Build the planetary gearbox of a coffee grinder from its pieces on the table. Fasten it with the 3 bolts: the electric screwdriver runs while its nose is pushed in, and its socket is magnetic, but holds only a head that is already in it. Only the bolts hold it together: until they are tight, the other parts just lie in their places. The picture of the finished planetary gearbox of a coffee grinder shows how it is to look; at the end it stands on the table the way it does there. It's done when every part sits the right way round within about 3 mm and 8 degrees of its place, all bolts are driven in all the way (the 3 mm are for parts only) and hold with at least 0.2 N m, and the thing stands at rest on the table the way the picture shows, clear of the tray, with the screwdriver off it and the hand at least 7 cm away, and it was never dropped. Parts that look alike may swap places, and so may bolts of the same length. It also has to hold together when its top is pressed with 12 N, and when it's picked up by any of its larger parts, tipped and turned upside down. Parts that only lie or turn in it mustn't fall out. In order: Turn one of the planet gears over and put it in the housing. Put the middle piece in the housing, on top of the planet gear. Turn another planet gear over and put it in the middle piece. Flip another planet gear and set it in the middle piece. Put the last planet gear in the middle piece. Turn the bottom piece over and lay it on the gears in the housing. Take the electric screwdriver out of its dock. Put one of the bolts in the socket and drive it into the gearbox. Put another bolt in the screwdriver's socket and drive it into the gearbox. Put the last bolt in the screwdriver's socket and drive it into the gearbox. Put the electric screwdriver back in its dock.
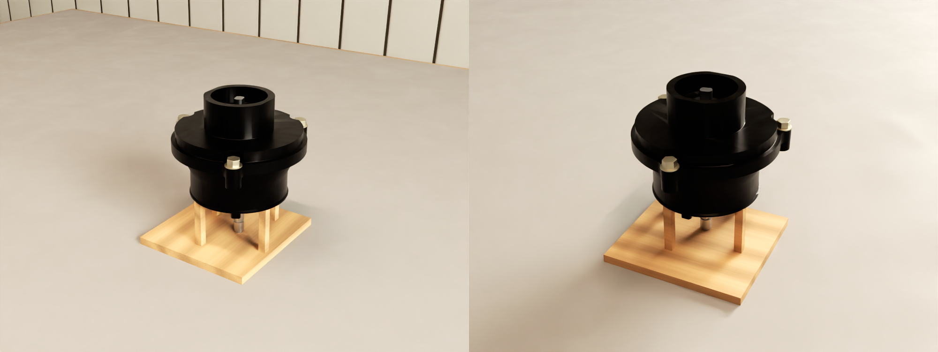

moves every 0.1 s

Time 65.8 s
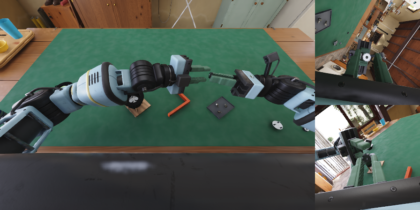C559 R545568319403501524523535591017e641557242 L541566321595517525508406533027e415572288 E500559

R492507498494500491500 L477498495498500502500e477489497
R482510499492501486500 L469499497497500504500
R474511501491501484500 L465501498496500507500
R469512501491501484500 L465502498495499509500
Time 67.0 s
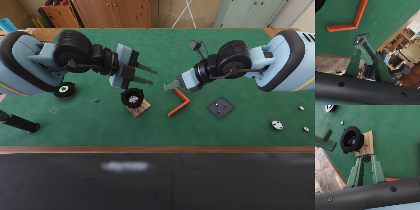C559 R506583319434573516559538571017e614532285 L494569318578560521540428557027e381547276 E500559

R460512502490506477500 L451502501491496515500
R461512501491506477500 L451503501492496515500
R461513501491506478500 L451504500492496515500
R462510501491507478500e420486516 L450503499492495515500
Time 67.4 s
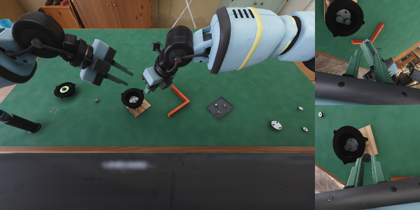C559 R491589320461591509574526562017e582524299 L475571318564575517549444567027e374541269 E500559

R465509501492507478500 L450503498493495515500
R469507501494505480500 L450503498494495515500
R476507500496504485500 L450503498493495516500
R483504501497503490500 L451501499493495516500
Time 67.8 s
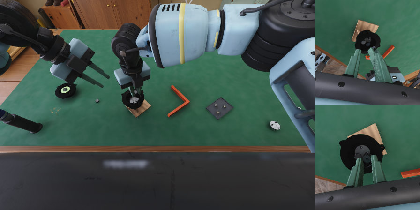C559 R476594320494600500585505552017e552524300 L450573317541590511554466577027e369537263 E500559

R489503501498502494500 L451502500494495516500
R493502500 L451502501495494516500
R496501500 L450502501495494516500
R497500500 L452501500495495515500
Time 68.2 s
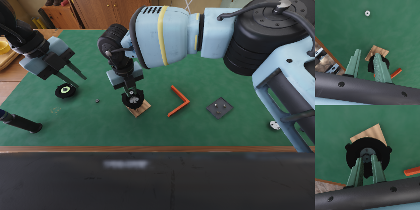C559 R472595320499600499586501550017e544525299 L428574317519598505553486584027e366535258 E500559

R498500500 L458501500496495514500
L465501501497496512500
L476500501498497508500
L486499500499498505500
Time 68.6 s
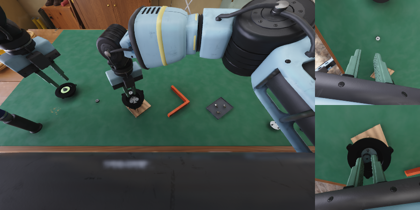C559 R471595320499600499586501550017e544525299 L413574316502600500549499587027e365534256 E500559

L493500500
R500500500
L500500500
hold
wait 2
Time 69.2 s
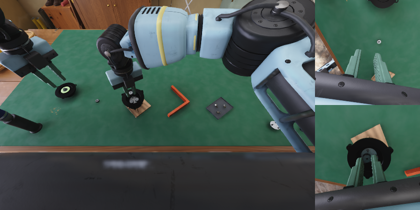C559 R471595320499600499586502550017e544525299 L411574316500600500548500588027e365534256 E500559

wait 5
R500501500
R500502501
R500504501
R501504501
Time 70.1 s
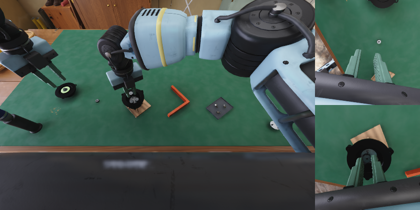C559 R471597320499600499586501550017e544526299 L411574316500600500548500588027e365534256 E500559

R501505501
R501505501
R500505500
R501505500
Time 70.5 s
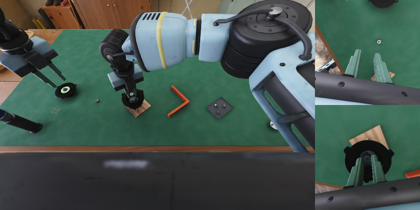C559 R472599321499600499586501550017e544527299 L411574316500600500548500588027e365534256 E500559

R501505500
R500504500
R500504500
R500505500
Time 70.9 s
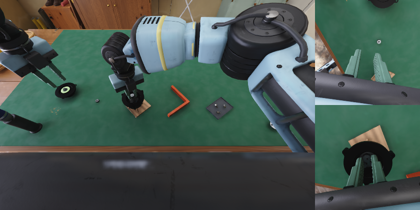C559 R472601321499600499586502550017e544528299 L411574316500600500548500588027e365534256 E500559

R500505500
R500505500
R500504500
R501504500
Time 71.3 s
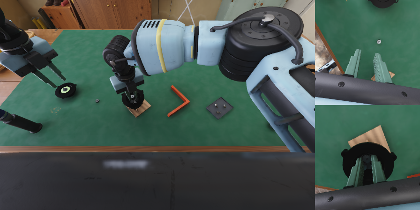C559 R472603321499600499586502550017e544530299 L411574316500600500548500588027e365534256 E500559

hold
hold
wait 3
R501501500500499499515
R501501500500499499505
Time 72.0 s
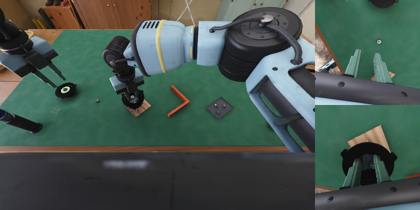C559 R472603321499600499586501551031e544530299 L411574316500600500548500588027e365534256 E500559

R501500501500500500500
hold
hold
hold
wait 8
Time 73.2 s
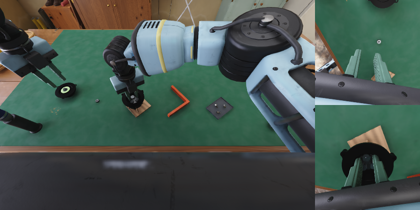C559 R472603321499600499586501551022e544530299 L411574316500600500548500588027e365534256 E500559

R500498500
R499494500
R499487500
R499478500
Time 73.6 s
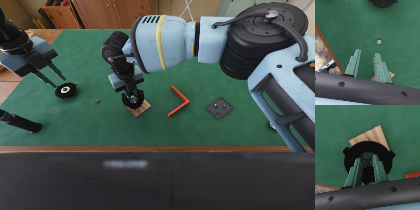C559 R472599321499600499586501551022e544528299 L411574316500600500548500588027e365534256 E500559

R499475500
R500480499
R500488500
R500495500
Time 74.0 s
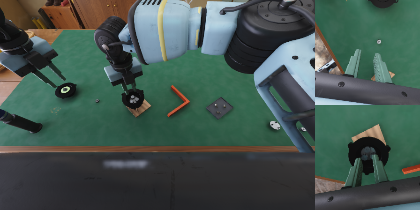C559 R472591321499600499586501551022e544524299 L411574316500600500548500588027e365534256 E500559

hold
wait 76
R503500500
R508501499500501500500
R516502497500502500500
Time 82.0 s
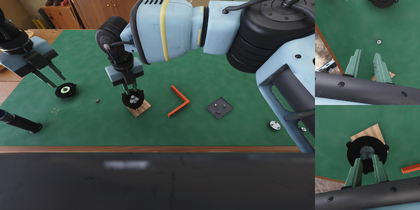C559 R473591320499600499586501551022e546523299 L411574316500600500548500588027e365534256 E500559

R525503495500502500500
R533503494500503500500
R540504493500504500500
R544504491500504500500
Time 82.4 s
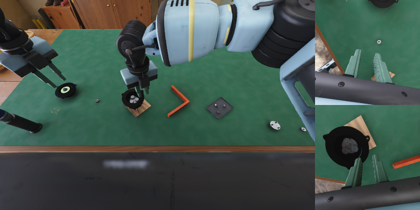C559 R487593318499600499589501546022e561521301 L411574316500600500548500588027e365534256 E500559

R544503490500504500500e542492497
R544503490500504500500
R544505490499505500513
R544507491499505499500
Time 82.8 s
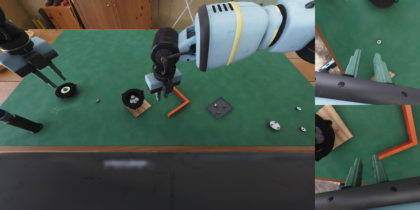C559 R507595314499600499591501540025e580519299 L411574316500600500548500588027e365534256 E500559

R544507492500504499500
R544506492500504500500e540498486
R546505493500504500500
R546505493499504499500
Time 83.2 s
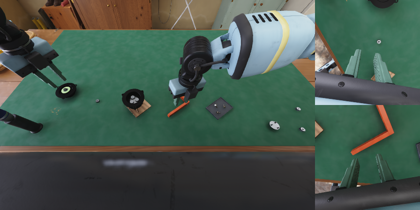C559 R527598311499600500594501534035e598520293 L411575316500600500548500588027e365534256 E500559

R545505492499504499500
R545504491500504500500
R546504491500505500500e538502472
R546505492500505500500
